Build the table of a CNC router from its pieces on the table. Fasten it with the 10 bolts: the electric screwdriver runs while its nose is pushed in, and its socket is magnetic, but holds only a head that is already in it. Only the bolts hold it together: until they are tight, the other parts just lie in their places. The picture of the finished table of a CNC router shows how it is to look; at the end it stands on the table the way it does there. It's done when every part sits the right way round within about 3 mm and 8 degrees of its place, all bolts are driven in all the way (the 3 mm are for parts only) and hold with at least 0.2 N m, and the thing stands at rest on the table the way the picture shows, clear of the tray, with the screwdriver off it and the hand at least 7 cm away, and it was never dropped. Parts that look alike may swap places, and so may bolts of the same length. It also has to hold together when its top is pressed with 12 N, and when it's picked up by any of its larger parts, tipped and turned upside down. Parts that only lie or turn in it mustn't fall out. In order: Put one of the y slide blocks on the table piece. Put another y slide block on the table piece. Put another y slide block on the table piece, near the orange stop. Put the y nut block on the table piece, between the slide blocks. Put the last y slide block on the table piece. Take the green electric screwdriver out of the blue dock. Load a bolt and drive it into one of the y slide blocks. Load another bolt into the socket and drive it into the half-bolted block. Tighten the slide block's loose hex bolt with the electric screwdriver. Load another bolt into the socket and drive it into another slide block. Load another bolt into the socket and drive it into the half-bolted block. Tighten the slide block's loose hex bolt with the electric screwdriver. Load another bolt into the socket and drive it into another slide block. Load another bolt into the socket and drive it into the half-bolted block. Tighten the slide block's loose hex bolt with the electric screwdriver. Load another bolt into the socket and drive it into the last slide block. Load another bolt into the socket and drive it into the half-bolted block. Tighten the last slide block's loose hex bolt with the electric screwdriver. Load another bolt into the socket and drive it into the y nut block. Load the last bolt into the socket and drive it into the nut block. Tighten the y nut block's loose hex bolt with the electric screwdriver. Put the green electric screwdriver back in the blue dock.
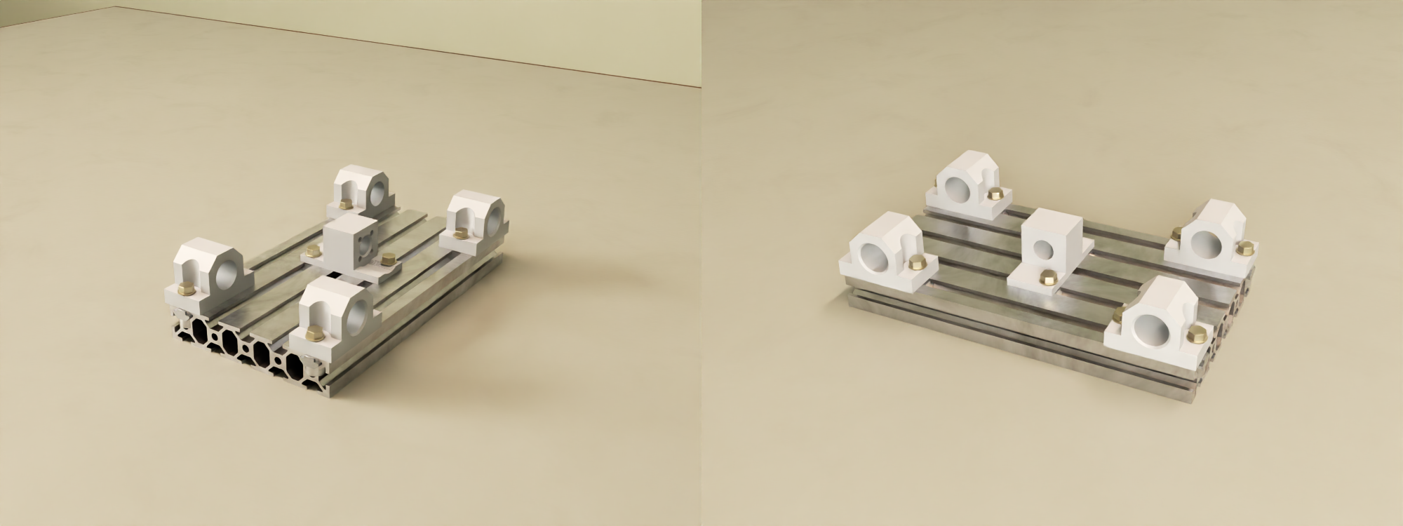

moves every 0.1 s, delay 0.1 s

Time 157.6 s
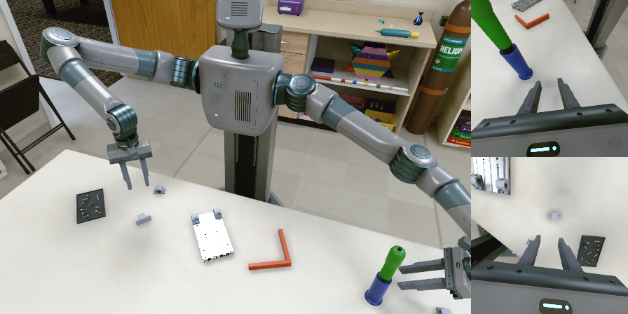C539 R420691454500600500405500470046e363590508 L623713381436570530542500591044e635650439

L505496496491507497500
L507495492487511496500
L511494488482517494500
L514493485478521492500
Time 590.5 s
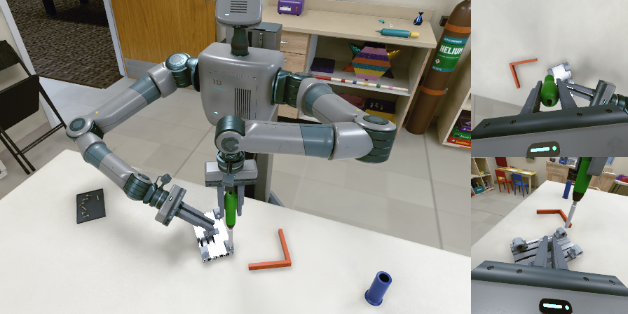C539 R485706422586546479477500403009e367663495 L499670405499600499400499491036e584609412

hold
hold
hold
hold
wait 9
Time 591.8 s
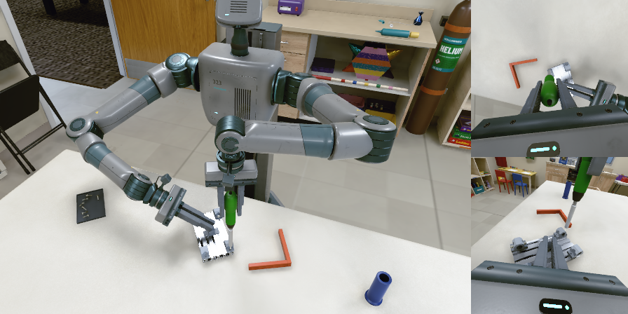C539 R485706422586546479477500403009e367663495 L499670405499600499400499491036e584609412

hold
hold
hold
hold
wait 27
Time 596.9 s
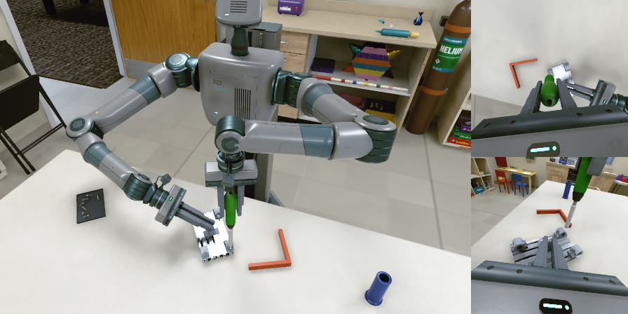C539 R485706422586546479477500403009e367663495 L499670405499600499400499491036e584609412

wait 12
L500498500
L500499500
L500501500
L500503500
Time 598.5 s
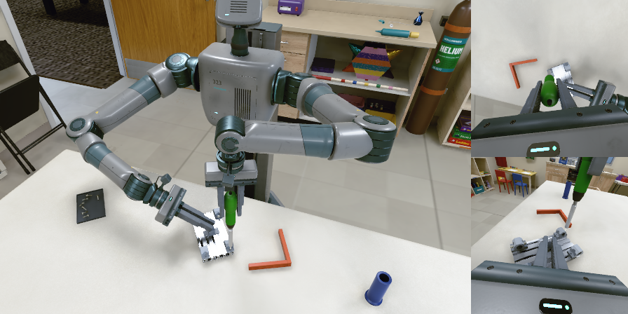C539 R485706422586546479477500403009e367663495 L499671405499600499400499491036e584609412

L500505501
L500506501
L500506501
L500507501
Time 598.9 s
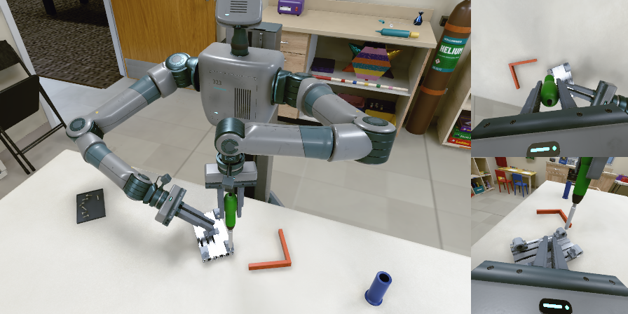C539 R485706422586546479477500403009e367663495 L499672405499600499400499491036e584610412

hold
hold
L501498500
hold
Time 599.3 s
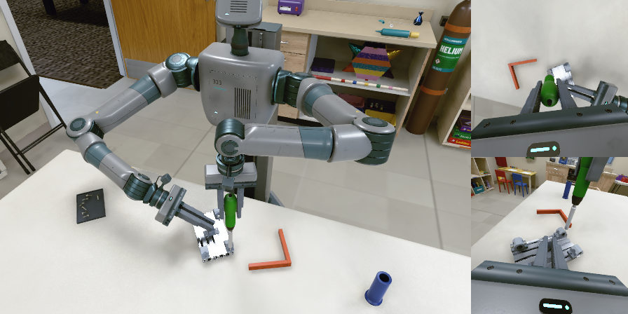C539 R485706422586546479477500403009e367663495 L499673405499600500400499491036e584611412

hold
hold
hold
hold
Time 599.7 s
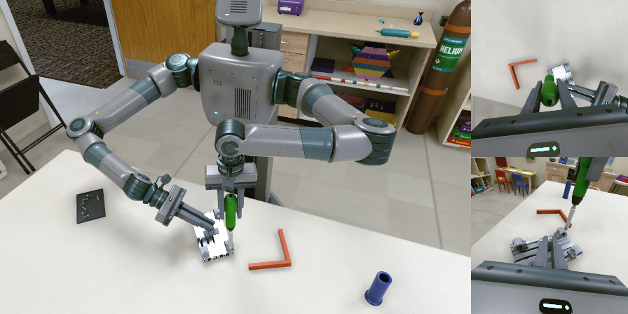C539 R485706422586546479477500403009e367663495 L499672405499600499400499491036e584611412

L500498501
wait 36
L500499501
L500501501
L500503502
L500503502
L500502501
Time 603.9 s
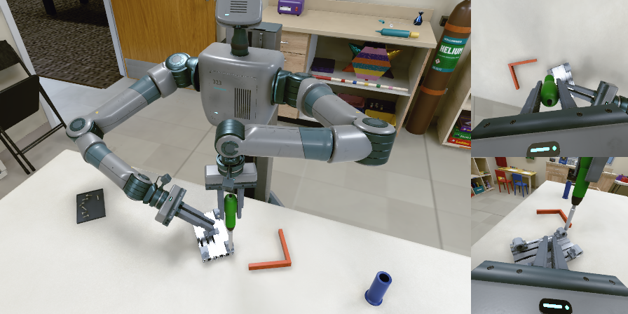C539 R485706422586546479477500403009e367663495 L499673405499600499400499491036e584611412

L500502501
L500503500
L500503501
L500504500
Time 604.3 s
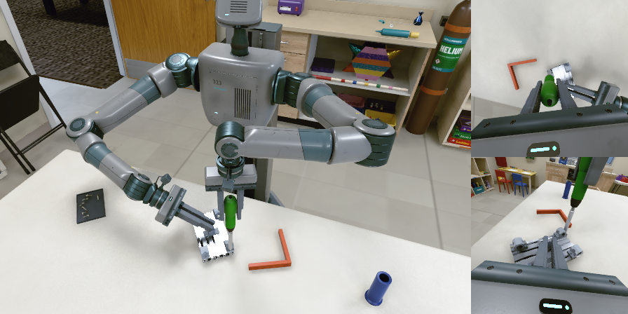C539 R485706422586546479477500403009e367663495 L499674405499600500400499491036e584612412

hold
L501504500
L501504500
L501504500
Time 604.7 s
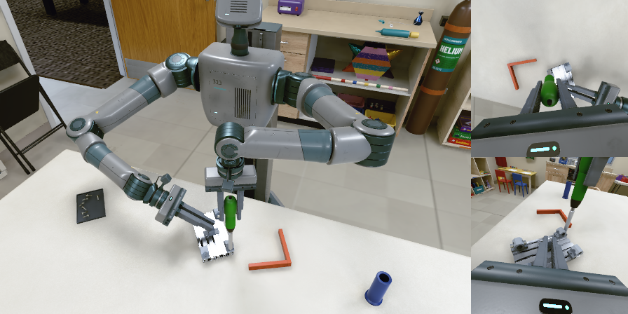C539 R485706422586546479477500403009e367663495 L499675405499600500400499491036e584612412

hold
L500504500
hold
L500504500
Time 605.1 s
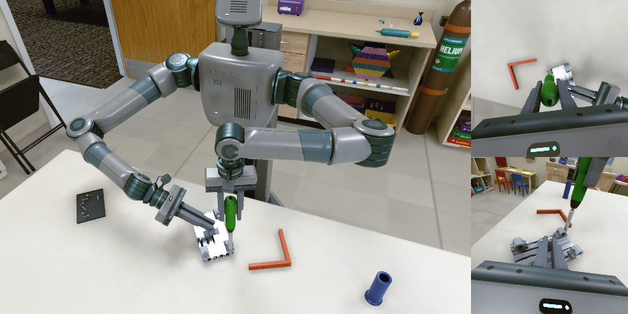C539 R485706422586546479477500403009e367663495 L499675405499600500400499491036e584612412

hold
L501504500
hold
hold
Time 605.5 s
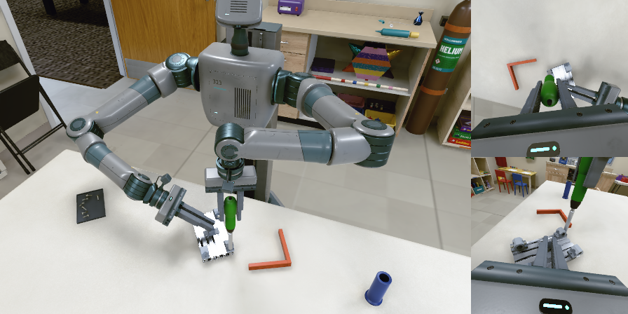C539 R485706422586546479477500403009e367663495 L499675405499600500400499491036e584612412

hold
hold
hold
hold
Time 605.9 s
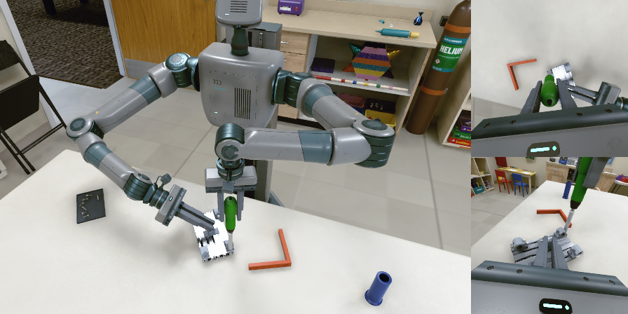C539 R485706422586546479477500403009e367663495 L499675405499600500400499491036e584612412

hold
hold
hold
hold
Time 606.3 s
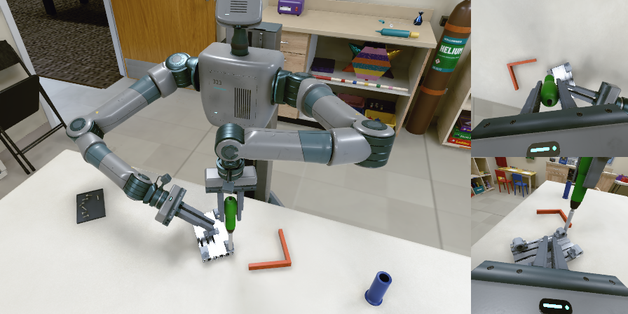C539 R485706422586546479477500403009e367663495 L499675405499600500400499491036e584613412

hold
L501500500
L501499500
hold
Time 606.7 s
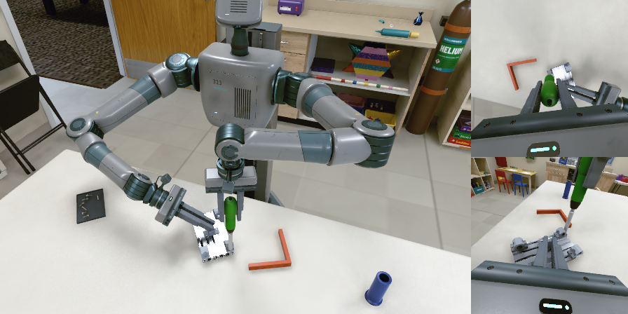C539 R485706422586546479477500403009e367663495 L499675405499600500400499491036e584612412

hold
hold
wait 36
L500499500
L500497501
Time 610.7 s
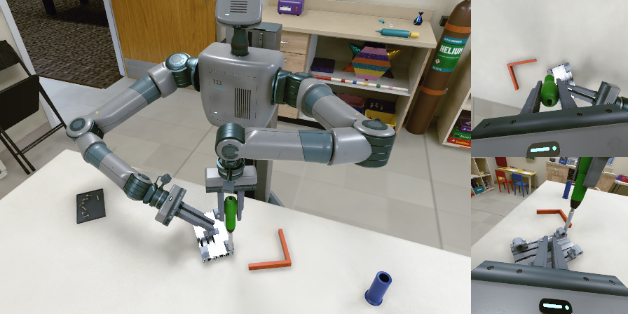C539 R485706422586546479477500403009e367663495 L499675405499600500400499491036e584612412

hold
R500504502 L501496500
L501495500
L500498501
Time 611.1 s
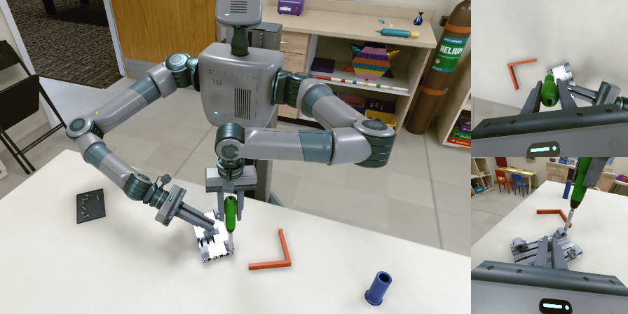C539 R485706422586546479477500403009e367663495 L499675405499600500400499491036e584612412

hold
hold
hold
hold
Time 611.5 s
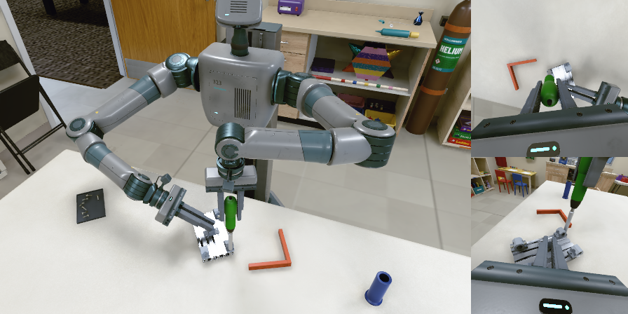C539 R485706422586546479477500403009e367663495 L499675405499600500400499491036e584612412

hold
hold
hold
hold
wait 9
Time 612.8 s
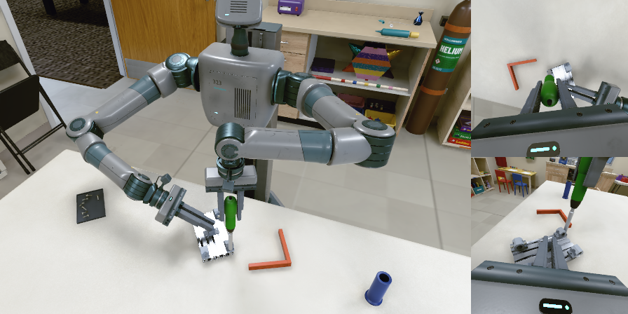C539 R485706422586546479477500403009e367663495 L499675405499600500400499491036e584612412

hold
hold
hold
hold
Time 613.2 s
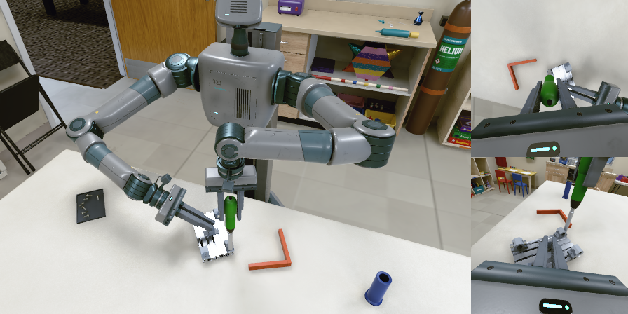C539 R485706422586546479477500403009e367663495 L499675405499600500400499491036e584612412

hold
hold
hold
hold
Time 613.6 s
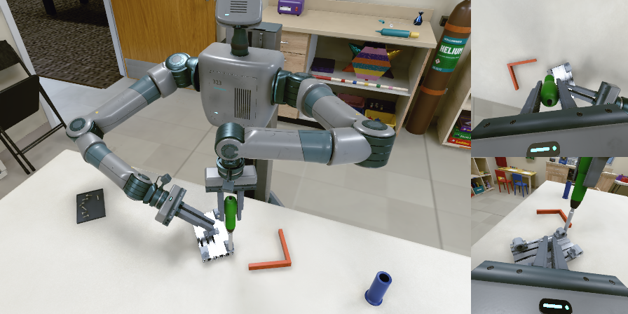C539 R485706422586546479477500403009e367663495 L499675405499600500400499491036e584612412

hold
hold
hold
hold
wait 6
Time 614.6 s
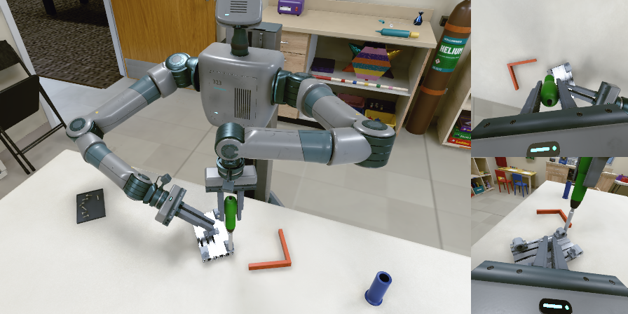C539 R485706422586546479477500403009e367663495 L499675405499600500400499491036e584612412

hold
hold
hold
hold
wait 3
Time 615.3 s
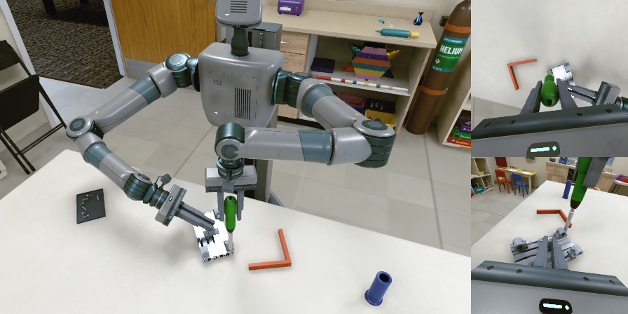C539 R485706422586546479477500403009e367663495 L499675405499600500400499491036e584612412

hold
hold
hold
hold
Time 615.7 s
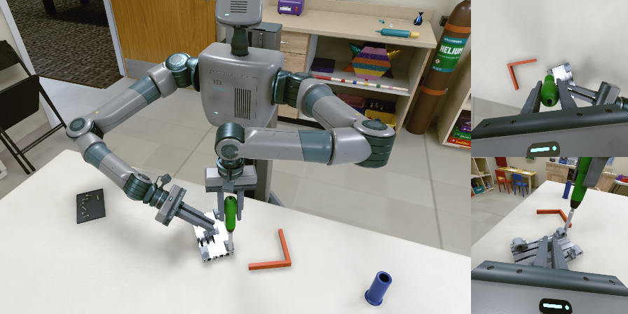C539 R485706422586546479477500403009e367663495 L499675405499600500400499491036e584612412

hold
hold
hold
hold
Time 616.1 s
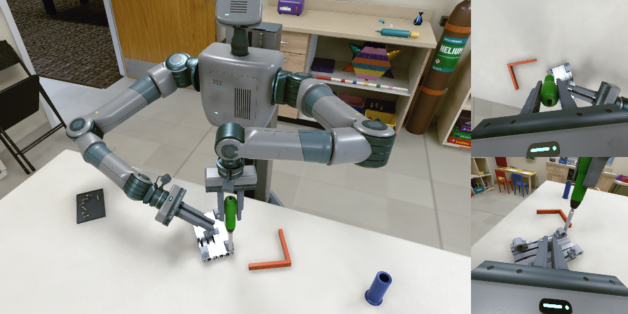C539 R485706422586546479477500403009e367663495 L499675405499600500400499491036e584612412

hold
hold
hold
hold
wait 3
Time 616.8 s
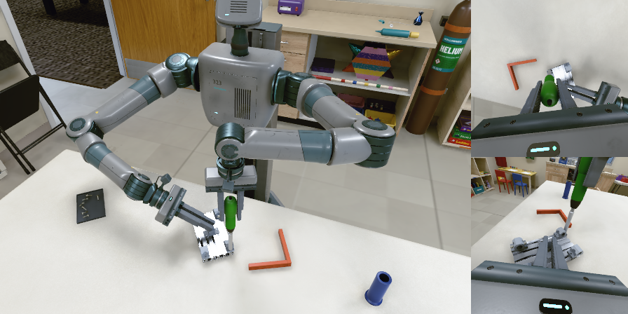C539 R485706422586546479477500403009e367663495 L499675405499600500400499491036e584612412

L501497500
L501494500
L501490500
L500485500
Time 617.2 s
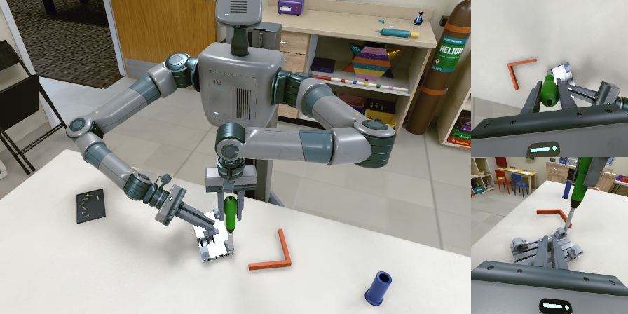C539 R485706422586546479477500403009e367663495 L499674405499600499400499491036e584612412

L500479501
L499473502
L500471502
L500475501
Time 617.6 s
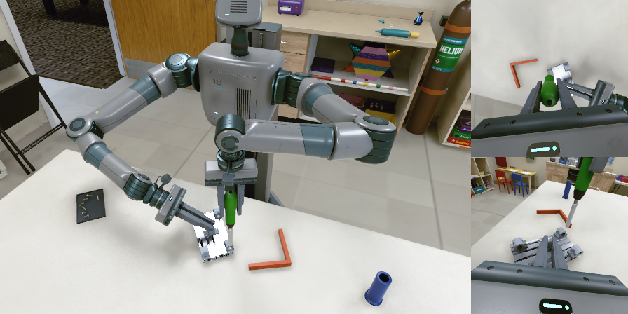C539 R485706422586546479477500403009e367663495 L499667405499600499400499491036e584608412

R500500502 L500482501
R500493501
R499482501500499502500
R498469501499499502500
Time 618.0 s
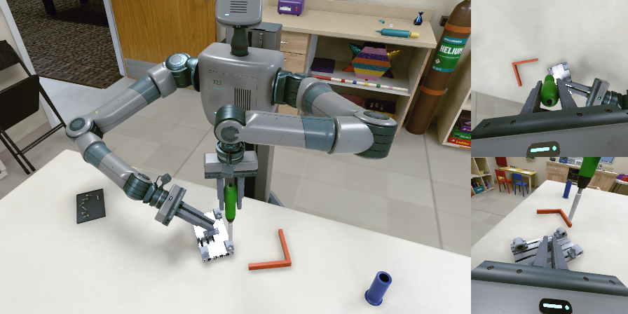C539 R485704422586547480477501403009e366662495 L499663405499600499400499491036e583606413

R491468504496497504500
R483478508493495507500
R471490513489492512500
R459499517485488516500
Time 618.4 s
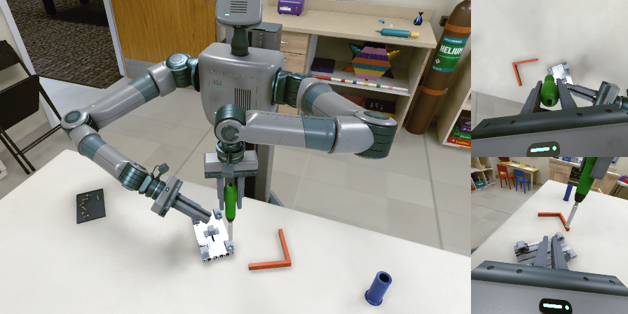C539 R480697424584551480482493402009e363655496 L499663405499600499400499491036e583606413

R449504521483485519500e480478523
R442506523481482521500
R439507524481480523500
R438508524481478523500
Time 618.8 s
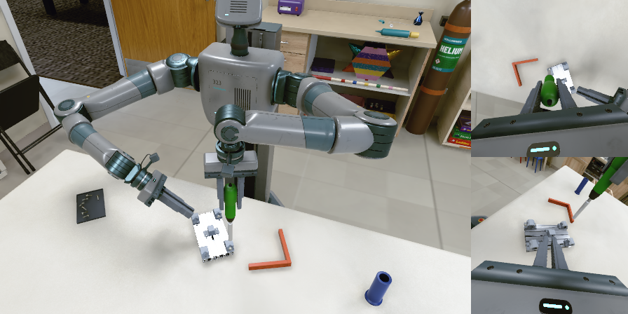C539 R463699430574565483503471404009e356648505 L499663405499600499400499491036e583606413

R437509523482477523500
R437509522483476523500e485482525
R436508523485475523500
R435507523486474523500 L501498501
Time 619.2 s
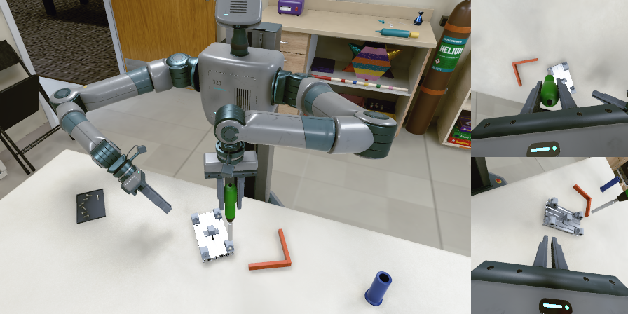C539 R440702438558580486540457419009e350642514 L499663405499600499400499491036e583607413

R434507523487472522500
R434507523488472522500e491486524
R435507523490471522500
R436507523491470521500
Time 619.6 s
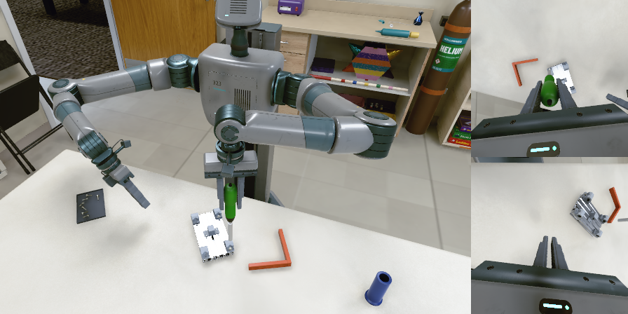C539 R421704444544589489568459439009e347637523 L499663405499600499400499491036e583606413

R436508524493470521500
R436507524494469521500
R436506524496469521500
R436506524497468520500e495491518
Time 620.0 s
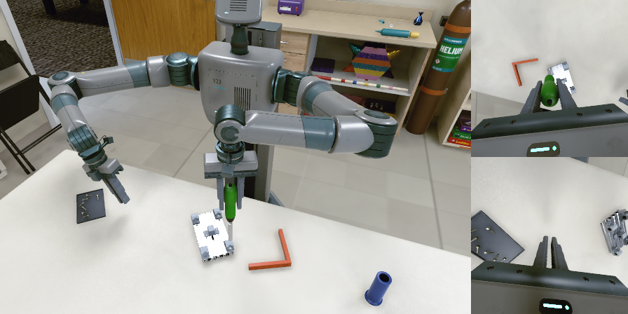C539 R398707452523597494593476473009e344635531 L499663405499600499400499491036e584606413

R438506523499469519500
R441506523500471518500
R449505520501475515500
R459506516501479512500
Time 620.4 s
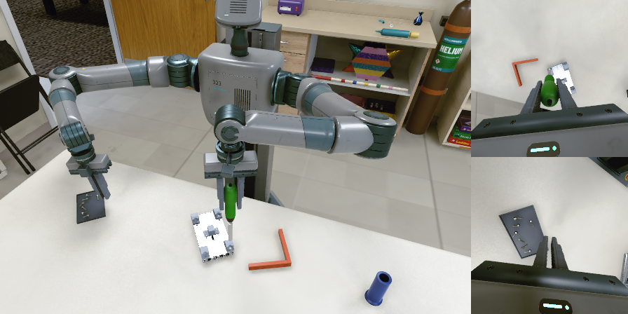C539 R380709459507600498600493503009e343633538 L499663405499600499400499491036e583607413

R472509511501485509500
R484513507501491506500
R493512504
R497508502
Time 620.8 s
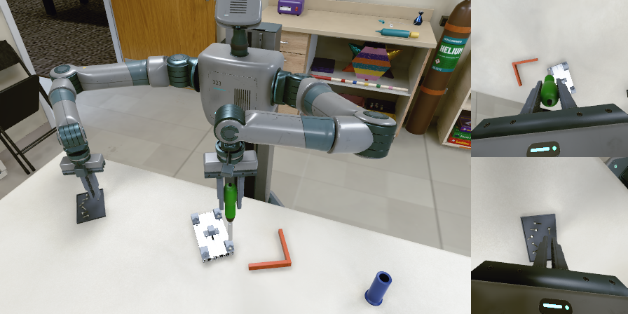C539 R374713461501600500599499514009e342634540 L499663405499600499400499491036e583607413

hold
hold
hold
hold
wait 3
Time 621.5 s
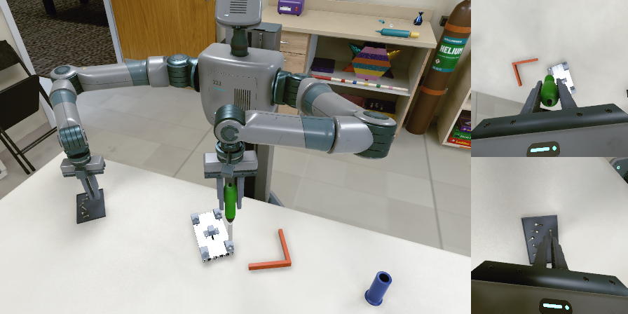C539 R374714461500600500599500514009e342634540 L499663405499600499400499491036e583607413

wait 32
R501499501
R502500502
R502501503500501500500
R501502503
R500503504500502500500
R500504504
